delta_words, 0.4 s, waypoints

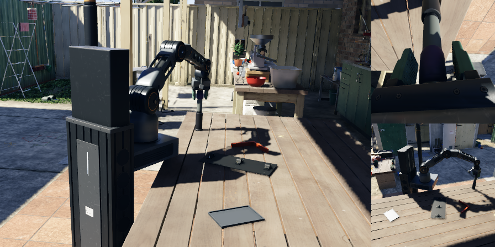R 91 379 2094, -3 98 21, -98 1 -17, 56. Base. Camera 571, 1 25 97, 100 -3 0

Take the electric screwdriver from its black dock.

R right 0 tipaway 0 close 44 B500500500
